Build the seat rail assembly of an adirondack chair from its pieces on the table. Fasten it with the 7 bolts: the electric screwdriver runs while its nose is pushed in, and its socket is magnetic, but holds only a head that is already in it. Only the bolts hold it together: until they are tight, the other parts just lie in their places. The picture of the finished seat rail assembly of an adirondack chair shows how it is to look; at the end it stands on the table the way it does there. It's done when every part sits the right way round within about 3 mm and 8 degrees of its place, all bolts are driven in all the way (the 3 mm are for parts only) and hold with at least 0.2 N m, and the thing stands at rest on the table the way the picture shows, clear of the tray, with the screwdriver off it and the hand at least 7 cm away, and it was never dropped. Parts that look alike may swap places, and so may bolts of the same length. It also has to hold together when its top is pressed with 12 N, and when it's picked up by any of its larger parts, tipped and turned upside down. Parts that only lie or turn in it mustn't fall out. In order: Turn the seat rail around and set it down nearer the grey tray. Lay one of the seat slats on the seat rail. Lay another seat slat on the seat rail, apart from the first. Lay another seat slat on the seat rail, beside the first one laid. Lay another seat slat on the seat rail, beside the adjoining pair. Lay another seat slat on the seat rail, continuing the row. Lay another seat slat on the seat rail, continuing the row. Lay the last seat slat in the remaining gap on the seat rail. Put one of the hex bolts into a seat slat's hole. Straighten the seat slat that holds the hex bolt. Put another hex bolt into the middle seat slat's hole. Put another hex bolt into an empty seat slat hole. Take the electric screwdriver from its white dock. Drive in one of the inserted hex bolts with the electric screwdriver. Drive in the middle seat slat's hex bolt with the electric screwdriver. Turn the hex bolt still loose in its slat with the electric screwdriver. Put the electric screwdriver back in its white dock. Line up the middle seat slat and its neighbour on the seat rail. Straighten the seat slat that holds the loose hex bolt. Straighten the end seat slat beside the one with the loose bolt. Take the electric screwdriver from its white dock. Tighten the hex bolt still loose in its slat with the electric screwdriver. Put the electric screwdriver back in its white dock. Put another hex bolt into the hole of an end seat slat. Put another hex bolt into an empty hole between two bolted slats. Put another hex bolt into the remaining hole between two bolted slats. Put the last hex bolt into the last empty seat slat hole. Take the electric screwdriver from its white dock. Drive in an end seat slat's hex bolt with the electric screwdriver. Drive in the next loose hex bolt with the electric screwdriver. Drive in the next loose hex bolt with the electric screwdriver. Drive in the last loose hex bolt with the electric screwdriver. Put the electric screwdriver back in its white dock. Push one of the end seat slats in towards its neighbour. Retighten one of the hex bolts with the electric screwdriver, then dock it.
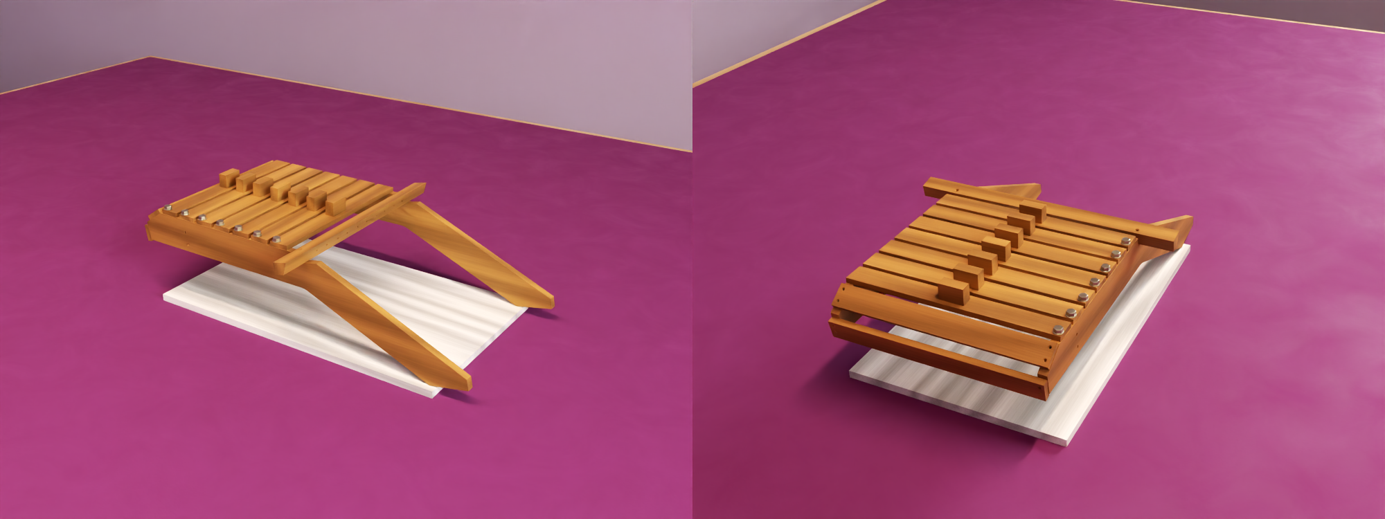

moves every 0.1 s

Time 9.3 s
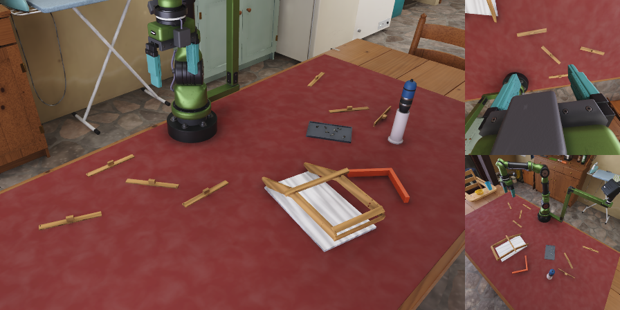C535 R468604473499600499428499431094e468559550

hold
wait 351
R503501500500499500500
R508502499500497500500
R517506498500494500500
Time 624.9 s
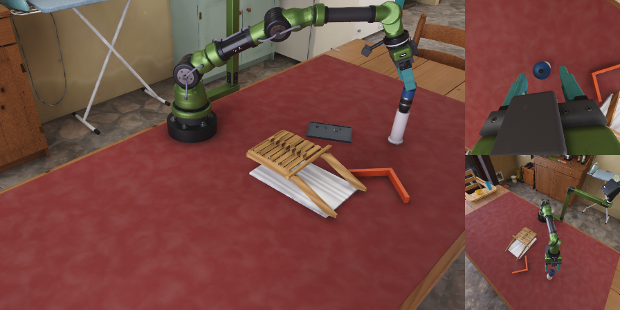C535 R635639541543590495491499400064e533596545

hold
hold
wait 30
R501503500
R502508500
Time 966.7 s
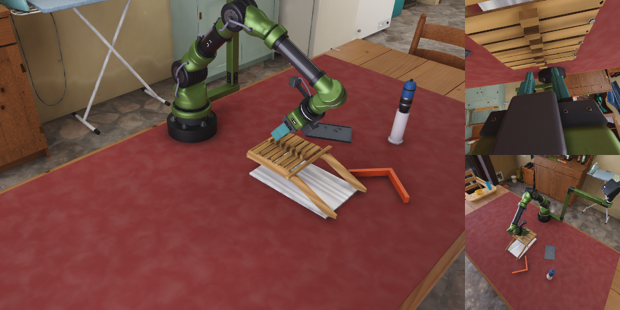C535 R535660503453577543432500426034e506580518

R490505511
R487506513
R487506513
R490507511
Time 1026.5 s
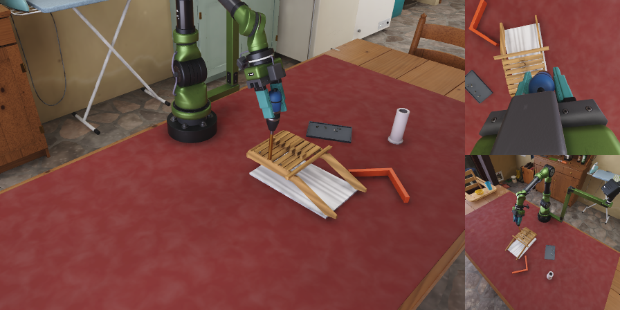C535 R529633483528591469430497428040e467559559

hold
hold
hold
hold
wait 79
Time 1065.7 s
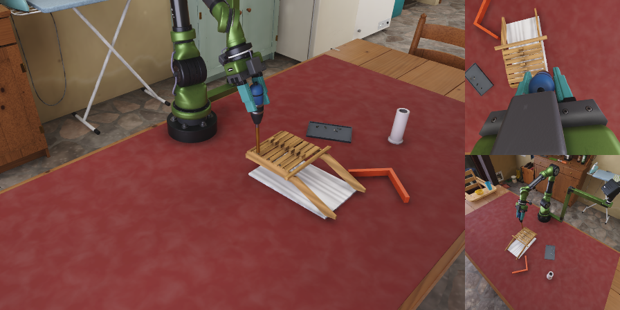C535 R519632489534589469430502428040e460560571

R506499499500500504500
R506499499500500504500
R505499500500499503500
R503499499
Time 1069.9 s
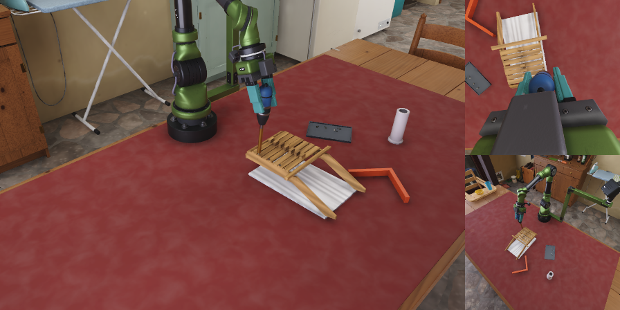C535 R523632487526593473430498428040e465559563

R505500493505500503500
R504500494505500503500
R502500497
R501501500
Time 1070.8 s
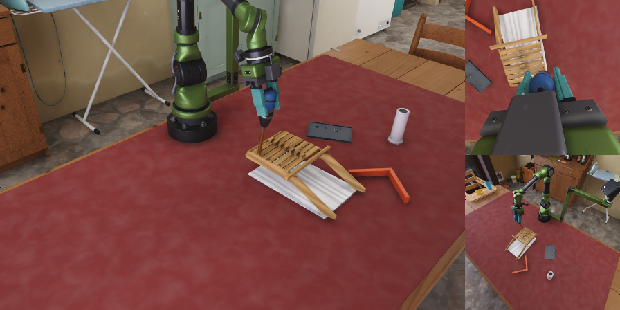C535 R525632484521596480430500428040e469559557

R497499504497500498500
R496498505496500497500
R496498506496500497500
R496497506496500497500
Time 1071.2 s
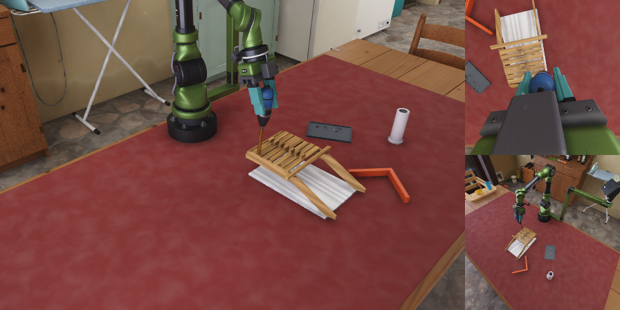C535 R524632486524594475430498428040e466559562

R496497506496500496500
R496497505496500497500
R496498505497500498500
hold
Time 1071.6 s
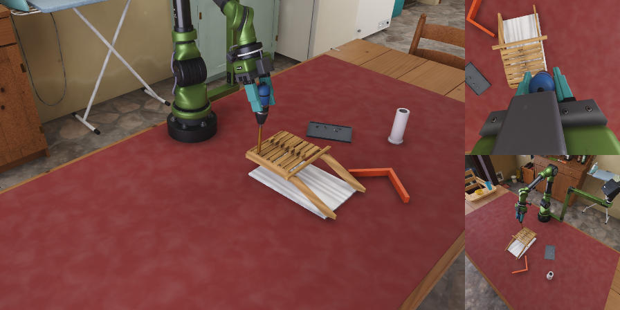C535 R522632489528591470430497428040e463560567

hold
hold
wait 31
R500498501
R501496501
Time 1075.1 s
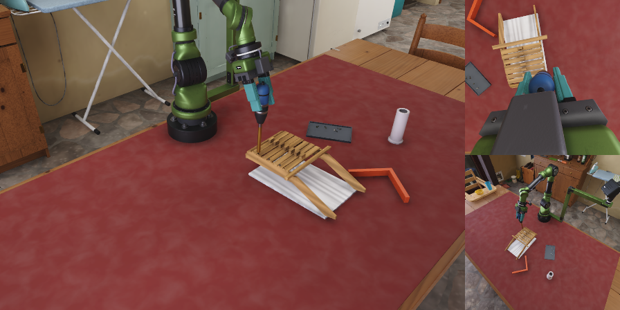C535 R522631489528591469430498428040e462560568

R502494500499500500500
R503494498
R503496496
R503498496
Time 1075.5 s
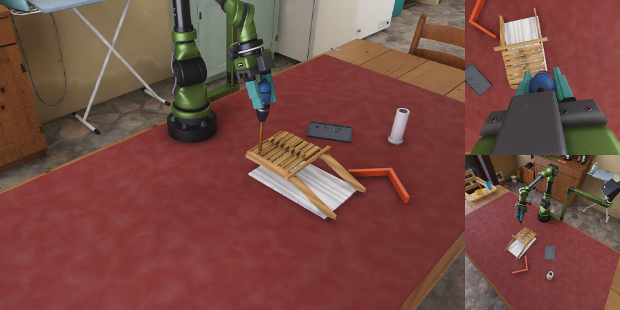C535 R523629488528591469430497428040e463560567

hold
hold
hold
hold
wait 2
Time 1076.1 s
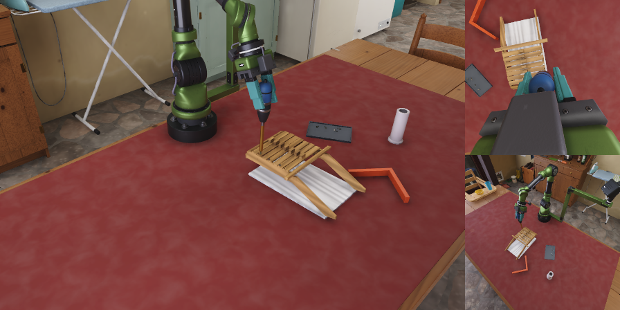C535 R524629488528591469430497428040e463559567

hold
hold
hold
hold
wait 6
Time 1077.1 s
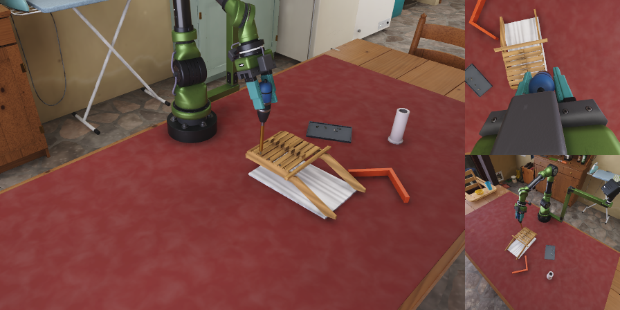C535 R524629488528591469430497428040e463559567

hold
hold
hold
hold
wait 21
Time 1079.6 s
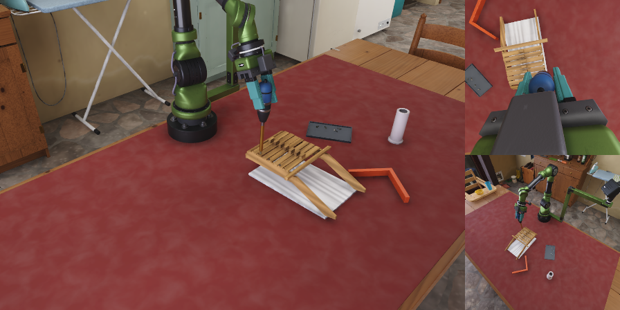C535 R524629488528591469430497428040e463559567

hold
hold
hold
hold
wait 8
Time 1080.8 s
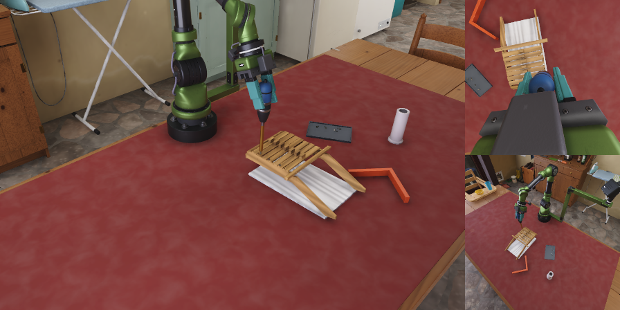C535 R524629488528591469430497428040e463559567

hold
hold
hold
hold
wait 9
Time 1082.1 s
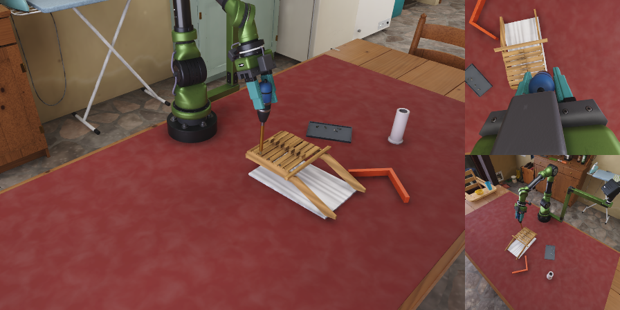C535 R524629488528591469430497428040e463559567

hold
hold
hold
hold
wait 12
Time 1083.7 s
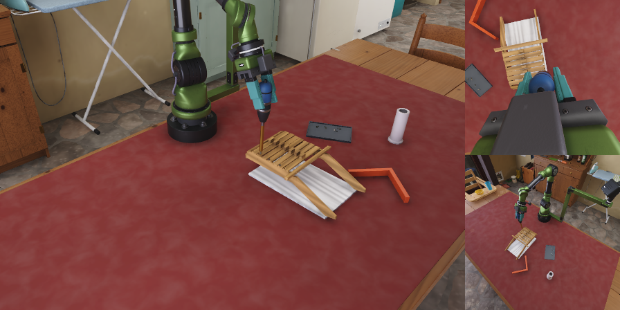C535 R524629488528591469430497428040e463559567

hold
hold
hold
hold
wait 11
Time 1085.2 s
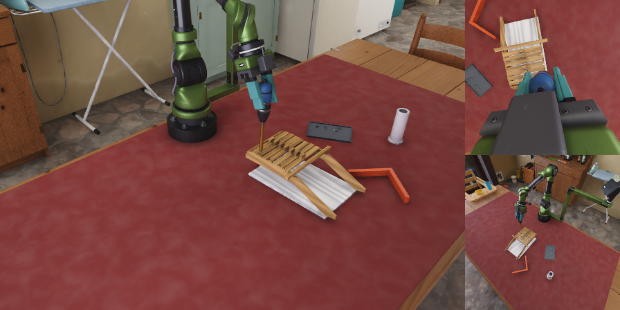C535 R524629488528591469430497428040e463559567

hold
hold
hold
hold
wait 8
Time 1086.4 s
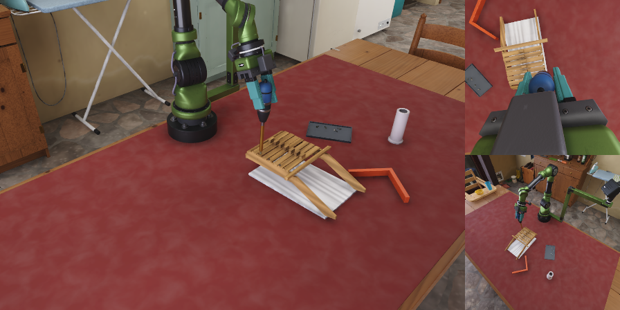C535 R524629488528591469430497428040e463559567

hold
hold
hold
hold
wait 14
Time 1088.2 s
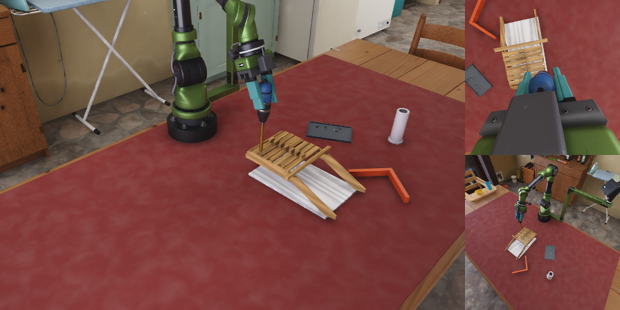C535 R524629488528591469430497428040e463559567

hold
hold
hold
hold
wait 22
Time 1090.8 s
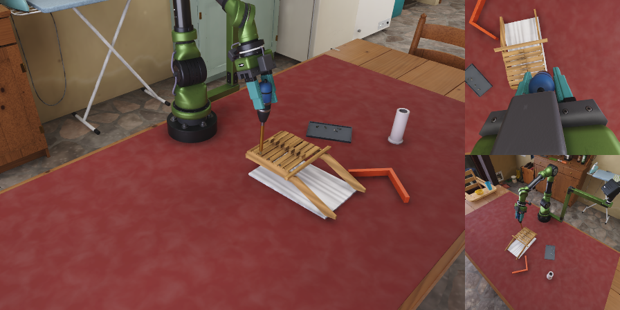C535 R524629488528591469430497428040e463559567

hold
hold
hold
hold
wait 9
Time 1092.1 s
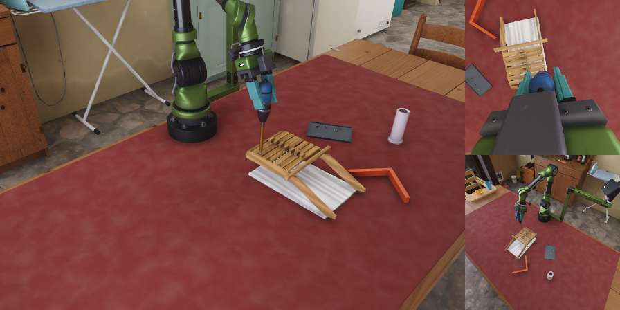C535 R524629488528591469430497428040e463559567

hold
hold
hold
hold
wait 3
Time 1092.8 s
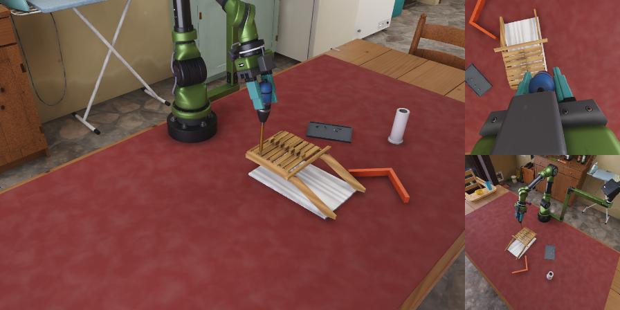C535 R524629488528591469430497428040e463559567

hold
hold
hold
hold
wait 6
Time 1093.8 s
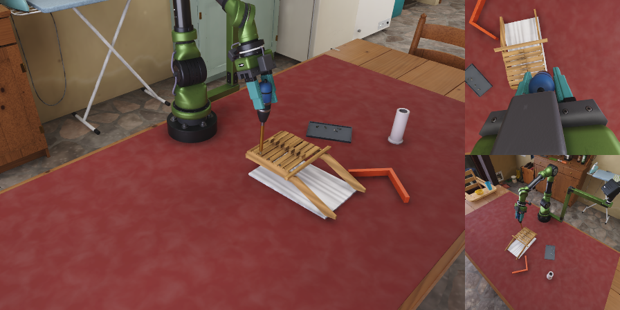C535 R524629488528591469430497428040e463559567

hold
hold
hold
hold
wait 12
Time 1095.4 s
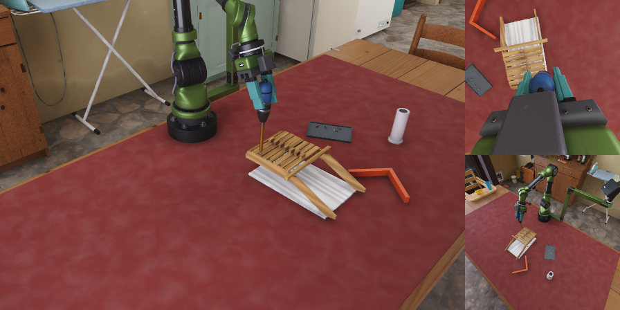C535 R524629488528591469430497428040e463559567

hold
hold
hold
hold
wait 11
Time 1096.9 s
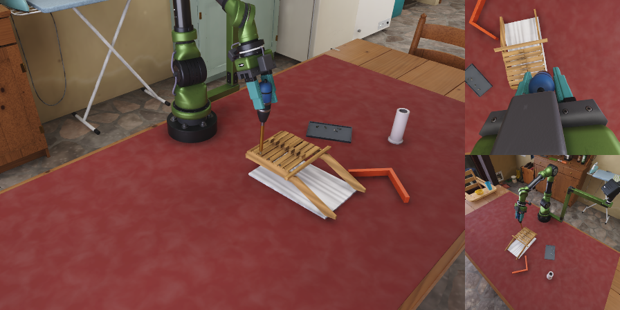C535 R524629488528591469430497428040e463559567

hold
hold
hold
hold
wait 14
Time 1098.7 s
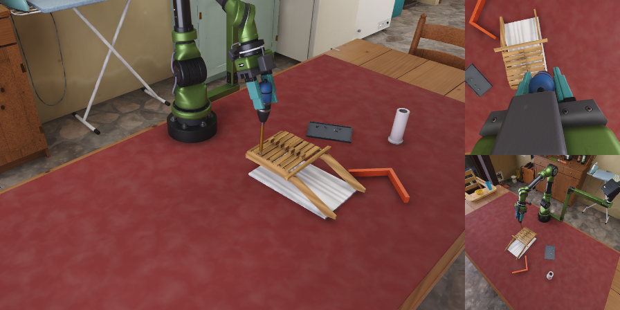C535 R524629488528591469430497428040e463559567

hold
hold
hold
hold
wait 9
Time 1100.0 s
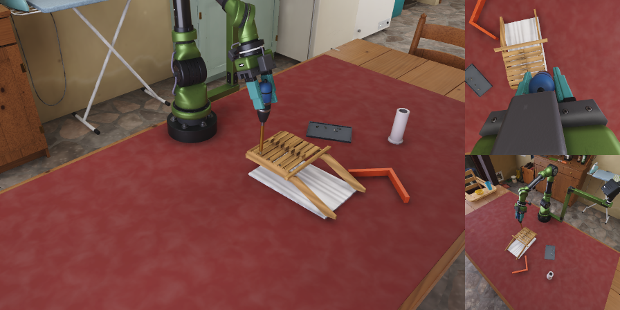C535 R524629488528591469430497428040e463559567

hold
hold
hold
hold
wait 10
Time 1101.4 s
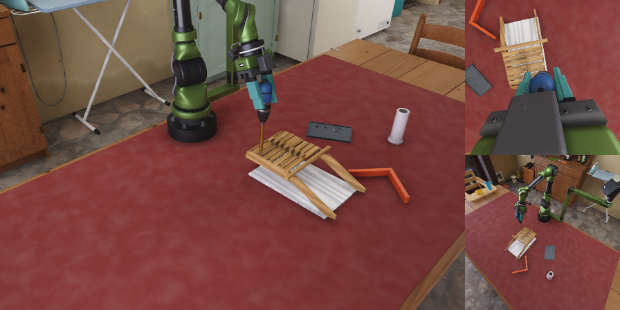C535 R524629488528591469430497428040e463559567

hold
hold
hold
hold
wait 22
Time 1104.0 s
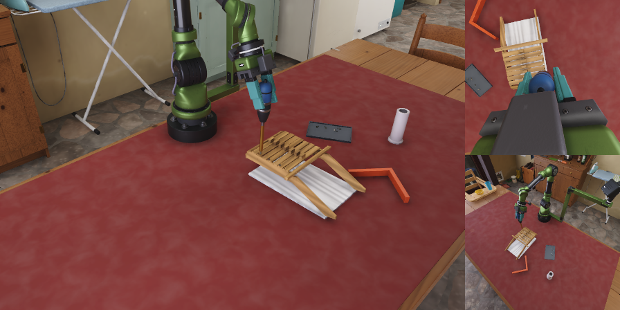C535 R524629488528591469430497428040e463559567

hold
hold
hold
hold
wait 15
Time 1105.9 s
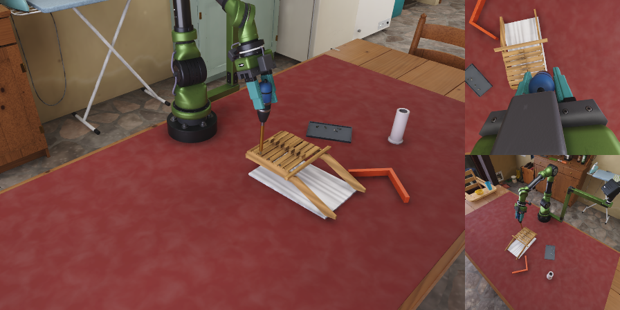C535 R524629488528591469430497428040e463559567

hold
hold
hold
hold
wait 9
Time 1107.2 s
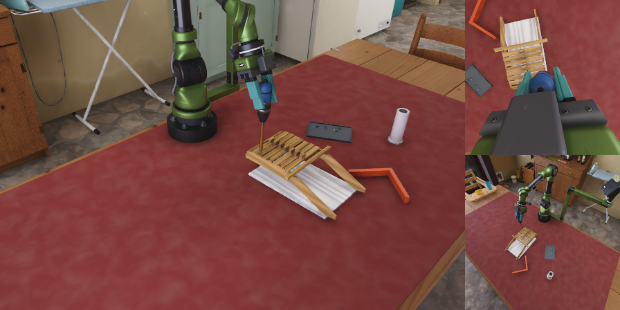C535 R524629488528591469430497428040e463559567

hold
hold
hold
hold
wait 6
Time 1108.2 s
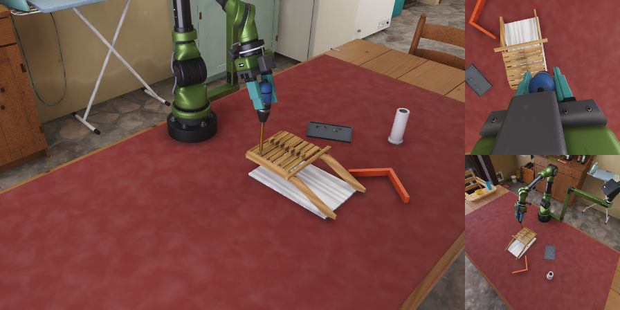C535 R524629488528591469430497428040e463559567

hold
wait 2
R499499501
R498499502
R497499503
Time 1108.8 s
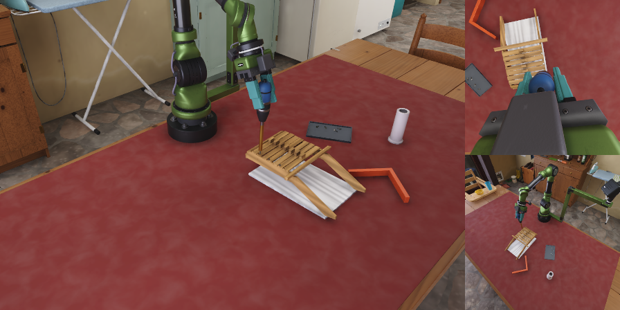C535 R523629488528591469430497428040e463560567

R497499503
R498499503
R499499502
hold
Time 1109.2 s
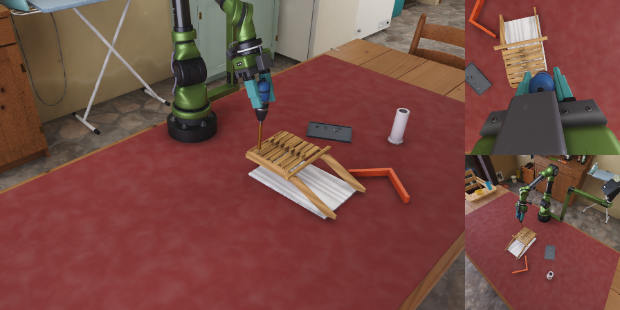C535 R522629489528591469430497428040e462560569

hold
hold
hold
hold
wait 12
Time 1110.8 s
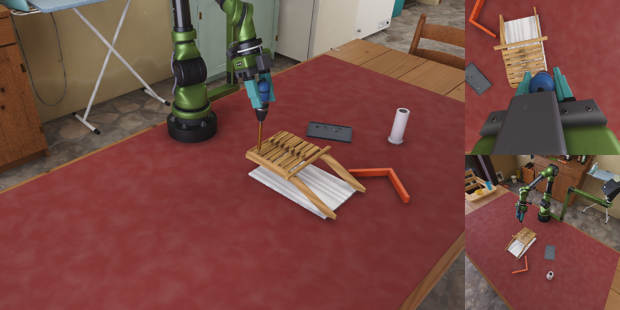C535 R522629489528591469430497428040e462560569

hold
R500500500
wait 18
R500499501
hold
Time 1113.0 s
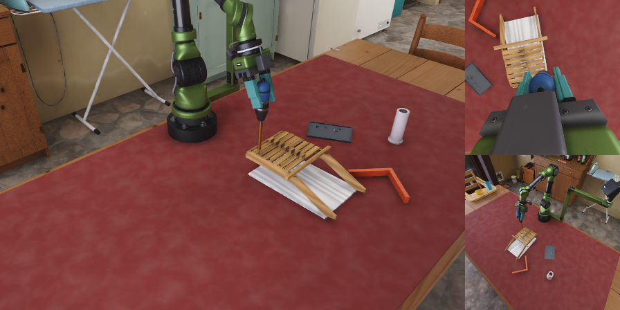C535 R522630489528591469430497428040e462560569

R500500501
hold
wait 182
R500500500
R499501500
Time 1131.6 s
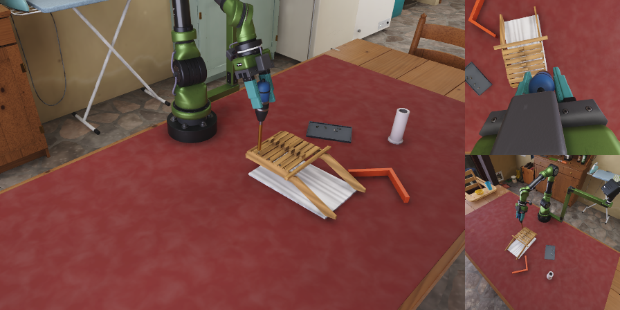C535 R522630489528591469430497428040e462560569

R499502500
R500502500
hold
R500500501
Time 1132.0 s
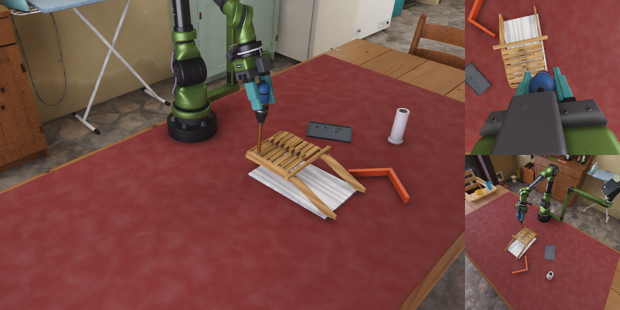C535 R522631489528591469430497428040e462560568

hold
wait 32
R499499499
R499499498
hold
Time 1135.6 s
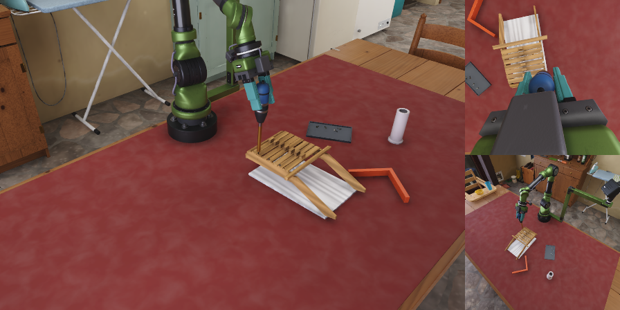C535 R522631489528591469430497428040e462560568

hold
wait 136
R500501500
R500503501
R500503501
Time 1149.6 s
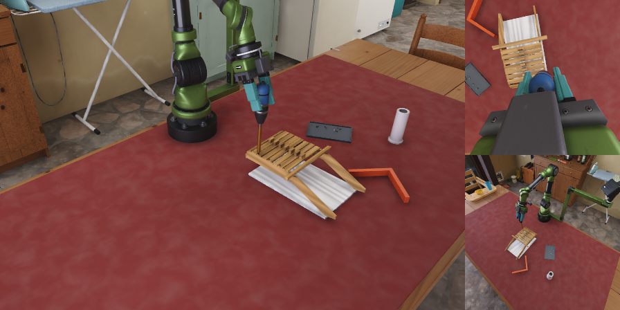C535 R522632489528591469430497428040e462560568

hold
R500501500
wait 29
R500500501
R500499501
R500499500
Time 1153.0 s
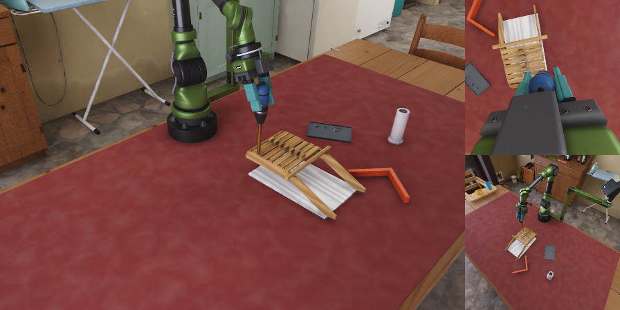C535 R522632490528591469430497428040e462560568

R500499499
hold
R500499499
hold
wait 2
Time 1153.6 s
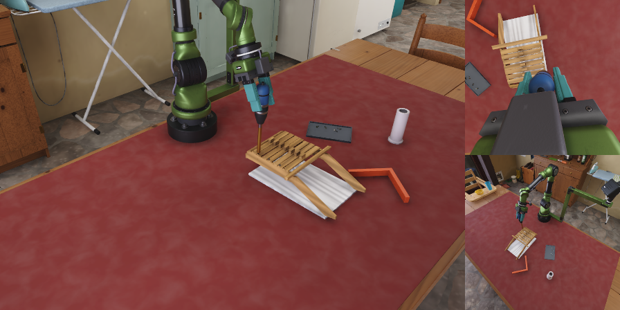C535 R522632489528591469430497428040e462560568

hold
hold
hold
hold
hold
hold
hold
hold
hold
hold
hold
hold
hold
R500498499
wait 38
R500500501
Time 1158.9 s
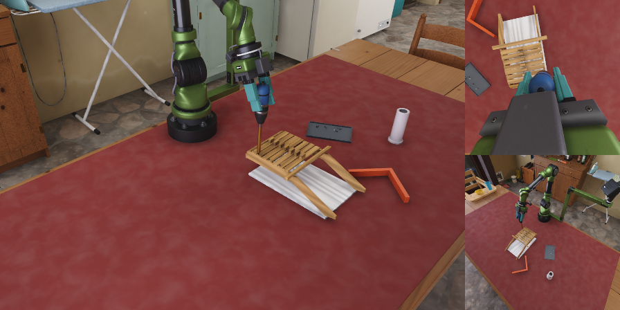C535 R522631489528591469430497428040e462560568

R499501501
R499501501
hold
R500500501
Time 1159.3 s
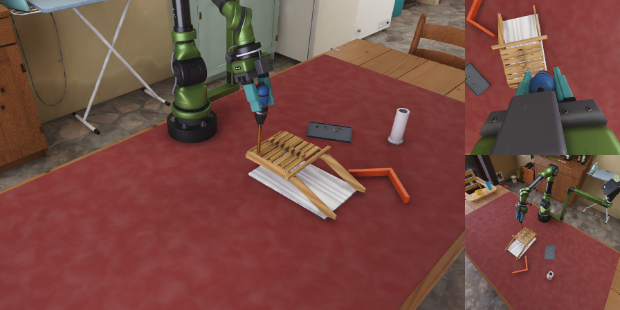C535 R522632489528591468430497428040e462560568

hold
R500500500501500500500
R500500500
hold
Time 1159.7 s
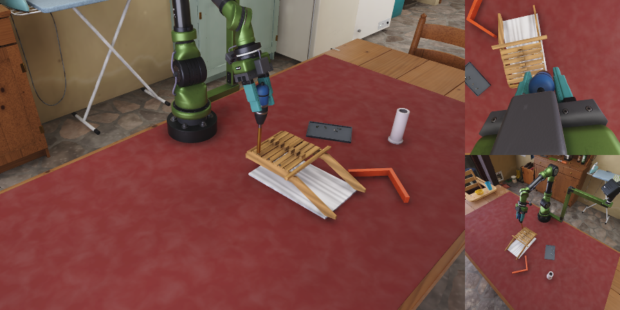C535 R522632489528591469430497428040e462560568

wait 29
R500501501
R500502501
R500504501
R500505500
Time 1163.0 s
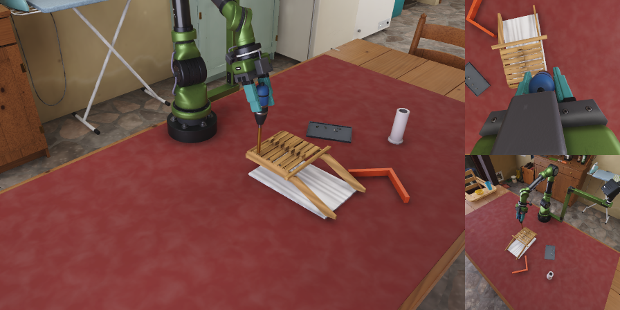C535 R522632489528590468430497428040e462560568

R499505500
R500504501
R500504501
hold
